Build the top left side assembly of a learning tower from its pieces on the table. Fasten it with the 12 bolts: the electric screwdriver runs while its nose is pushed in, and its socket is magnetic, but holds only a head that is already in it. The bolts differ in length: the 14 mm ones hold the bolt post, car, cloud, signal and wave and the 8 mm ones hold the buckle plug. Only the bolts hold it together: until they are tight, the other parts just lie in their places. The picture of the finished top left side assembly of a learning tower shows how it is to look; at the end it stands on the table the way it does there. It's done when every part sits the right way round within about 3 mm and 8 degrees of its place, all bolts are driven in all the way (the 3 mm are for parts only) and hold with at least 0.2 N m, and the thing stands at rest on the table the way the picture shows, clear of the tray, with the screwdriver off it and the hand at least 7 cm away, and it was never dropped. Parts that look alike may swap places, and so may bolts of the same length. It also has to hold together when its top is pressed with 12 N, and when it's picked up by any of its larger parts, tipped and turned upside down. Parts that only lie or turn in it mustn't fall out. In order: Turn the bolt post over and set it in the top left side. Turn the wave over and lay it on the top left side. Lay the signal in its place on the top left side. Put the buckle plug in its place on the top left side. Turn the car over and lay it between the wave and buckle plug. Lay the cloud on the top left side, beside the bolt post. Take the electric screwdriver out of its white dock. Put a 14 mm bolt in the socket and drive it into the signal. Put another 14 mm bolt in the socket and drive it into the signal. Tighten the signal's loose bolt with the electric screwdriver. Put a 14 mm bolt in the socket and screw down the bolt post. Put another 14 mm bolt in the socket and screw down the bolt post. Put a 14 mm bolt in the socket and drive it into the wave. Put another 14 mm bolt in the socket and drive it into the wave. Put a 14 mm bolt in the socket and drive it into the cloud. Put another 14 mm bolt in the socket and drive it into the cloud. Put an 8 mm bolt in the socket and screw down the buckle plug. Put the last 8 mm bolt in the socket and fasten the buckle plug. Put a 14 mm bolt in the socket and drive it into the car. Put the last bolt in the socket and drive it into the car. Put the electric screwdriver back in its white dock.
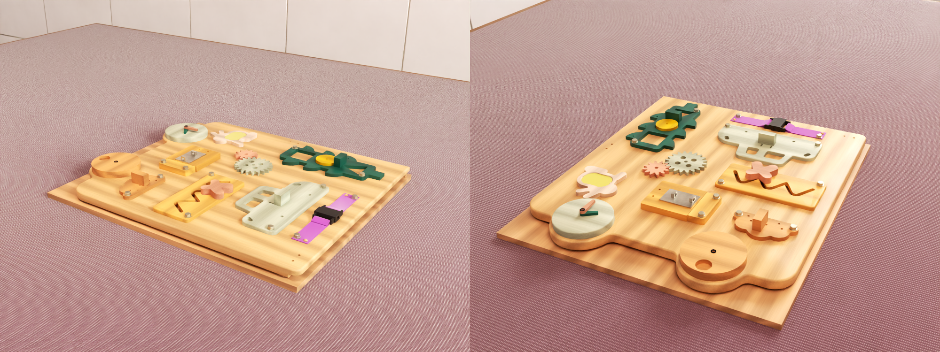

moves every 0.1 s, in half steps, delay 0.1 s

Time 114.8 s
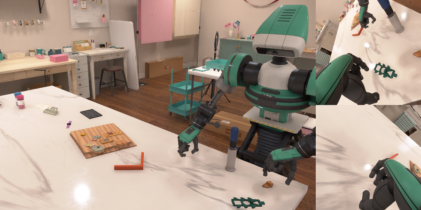C520 R538666535502600503416503445020t517522607i517571608m507544575r490540566l479539560e570648626 L607644461490599495579505438039t515490625i515417626m506456574r490460566l479461560e699620486

L478544524495556503500t501475496i502524496r500500497l500500497
L478546524495556503500t502470493i503528493m500500497r500500497
L478546522495556503500t502472492i503526492m500500497r500500497l500500497
L478546522495556503500t499510503i498489504m500500503r500500503l500500503
L478544522495552503500i497481506m500500502r500500502l500500502
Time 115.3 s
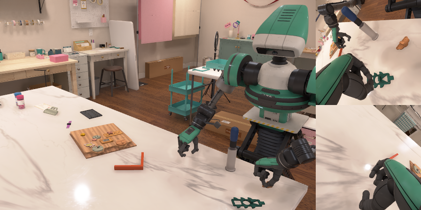C520 R538666535502600503416503445020t517522607i517571608m507544575r490540566l479539560e570648626 L600656467485599497536503407000t517459619i518448620m507456570r490460562l479461556e684621486

L481540521495548503500t499515504i498485504m500500502r500500502
L485530514496536502500i499496501m500500502r500500501l500500501
L489518510498524501500
L496508504497512499500
hold
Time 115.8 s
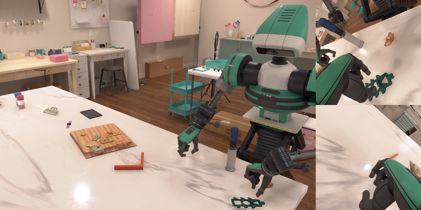C520 R538666535502600503416503445020t517522607i517571608m507544575r490540566l479539560e570648626 L596664471483598500503500400018t515476624i515430626m507457574r490460566l479461559e672621487

L501498502500500500500
hold
L500500500
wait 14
L500502500
L498510501
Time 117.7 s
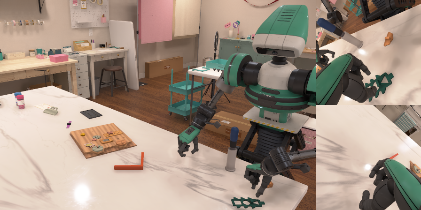C520 R538666535502600503416503445020t517522607i517571608m507544575r490540566l479539560e570648626 L596665471483599500502500400018t515476624i515430626m507456574r490460566l479461559e672621488

L495520503
L492530502500502500500
L492532502
L492530502501502502500
L494526501
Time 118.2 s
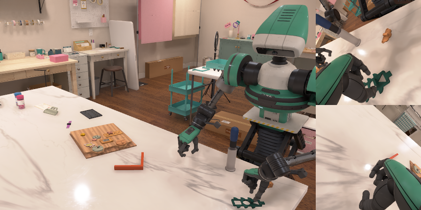C520 R538666535502600503416503445020t517522607i517571608m507544575r490540566l479539560e570648626 L594671472483599500501500400018t515476624i515430626m507456574r490460566l479461559e669622489

L496520500
L498512501
L498506501
L500504500
hold
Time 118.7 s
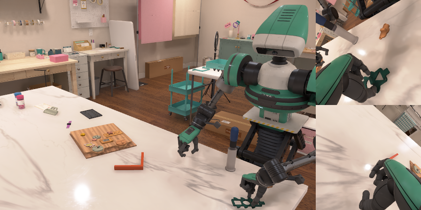C520 R538666535502600503416503445020t517522607i517571608m507544575r490540566l479539560e570648626 L593675472482598501501501400018t515476624i515430626m507456574r490460566l479461559e668623490

hold
hold
Li500500499
L500500500
L500498500
Lt500496500i500503500
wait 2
Lt500497500i500503500
Li500503500
Lt500497500i500503500
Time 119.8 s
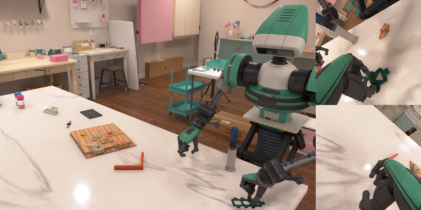C520 R538666535502600503416503445020t517522607i517571608m507544575r490540566l479539560e570648626 L593675472482598501501501400011t515471624i515434625m507456575r490460566l479461559e668623490

Lt500497500i500503500
Lt500497500i500503500
Lt500497500i500504500
Lt499502500i500504500
Lt500498499i500503499m500500499
Lt500491498i501508498m500500497r500500498l500500498
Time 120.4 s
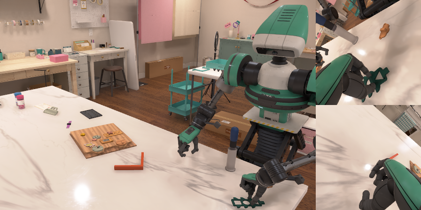C520 R538666535502600503416503445020t517522607i517571608m507544575r490540566l479539560e570648626 L593675472482598501501501400006t515468624i515438625m507456575r490460566l479461559e668623490

Lt501487497i502510497r500500497
Li502510497m500500497r500500497l501500497
Lt501489497i502511496m500500497r500500497
Lm500500497r500500497l501499497
Lm500500497r500500497
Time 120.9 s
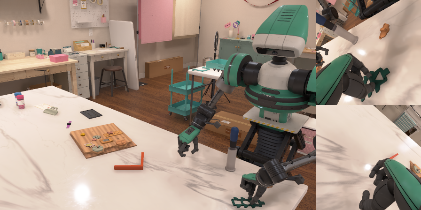C520 R538666535502600503416503445020t517522607i517571608m507544575r490540566l479539560e570648626 L593675472482598501501501400003t515466624i516440625m507456570r490460562l480461556e668623490

Lm500500497r500500497l500500498
Lm500500497r500499497l500500498
Lm500500497l500500498
Lm500500497r500499498l500499498
hold
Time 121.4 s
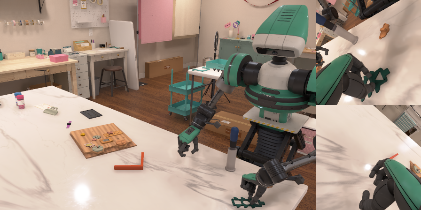C520 R538666535502600503416503445020t517522607i517571608m507544575r490540566l479539560e570648626 L593675472482598501501501400003t515466624i516440625m507456566r490459558l479460553e668623490

Lm500499498r499499499
Ll499499499
Lr500499499
Lr500499499
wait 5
Lt502489497
hold
Li501510497
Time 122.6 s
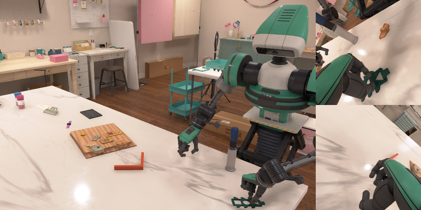C520 R538666535502600503416503445020t517522607i517571608m507544575r490540566l479539560e570648626 L593675472482598501501501400004t515467624i516440625m507455563r490457556l478459551e668623490

hold
hold
hold
L500496500
L500494500
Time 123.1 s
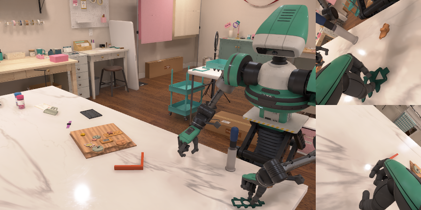C520 R538666535502600503416503445020t517522607i517571608m507544575r490540566l479539560e570648626 L593675472482598501501501400004t516466624i516440625m507455563r490457556l478459551e668623490

L500484500t501489497
L500474500500498500500
L496460500500490500500i502511496
L488450499500480500500
L481446498500466500500
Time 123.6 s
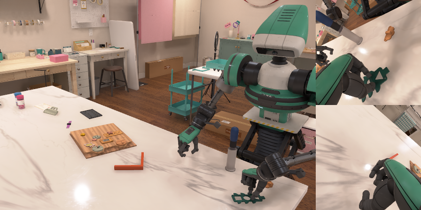C520 R538666535502600503416503445020t517522607i517571608m507544575r490540566l479539560e570648626 L592668472482598499506500400004t516466624i516440625m507455563r490457556l478459551e669622489

L477446498500452500500e524498490
L472446498500444500500
L471446496500442500500
L470446497500442500500
L470446499501444502500
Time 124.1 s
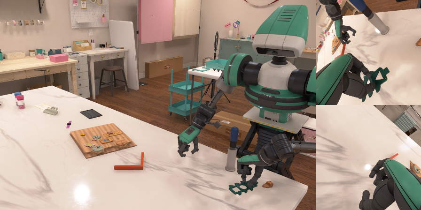C520 R538666535502600503416503445020t517522607i517571608m507544575r490540566l479539560e570648626 L585652470486599490555500417004t516466624i516440625m507455563r490457556l478459551e675621487

L469446500501444502500
L468446498500442500500
L467444496500442500500
L468446498501442502500t500489496
L468446498501442502500
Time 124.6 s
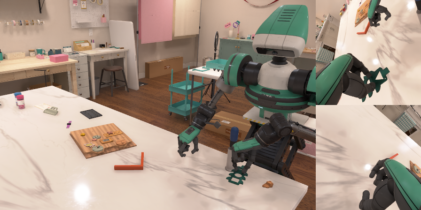C520 R538666535502600503416503445020t517522607i517571608m507544575r490540566l479539560e570648626 L577639469492599485588500452004t516466624i516440625m507455563r490457556l478459551e675620486

L468444498500442500500
L468444498498442501500t501489497
L470446497498442501500
L469446495500442500500
L469446495500442500500
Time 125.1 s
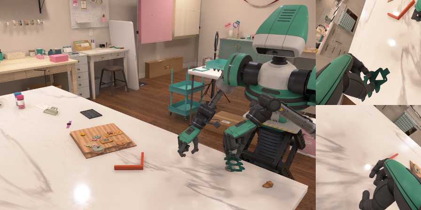C520 R538666535502600503416503445020t517522607i517571608m507544575r490540566l479539560e570648626 L569624468500598483600501505004t515466624i516440625m507455563r490457556l478459551e668616486

L470448497500444500500
L472452498499448498500
L479462499499460498500
L487474500500472500500t502488496
L493486499500486500500i501510497
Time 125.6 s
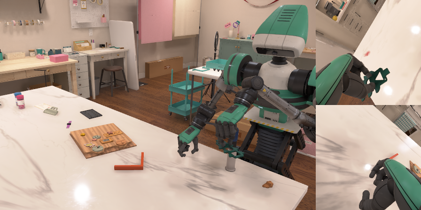C520 R538666535502600503416503445020t517522607i517571608m507544575r490540566l479539560e570648626 L562613467508599485588500548004t515466624i516440625m507455563r490457556l478459551e654607488

hold
L500500500498500501500
Lt501489497
Lt501490497i502512496
hold
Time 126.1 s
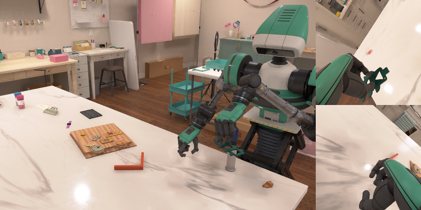C520 R538666535502600503416503445020t517522607i517571608m507544575r490540566l479539560e570648626 L561612467508598485586501551003t515466624i516439625m507455563r490457556l478459551e652605489

L501496502
L501486502
L504474503502500499500i502511497
L515474513505500502500
L529484523510500506500
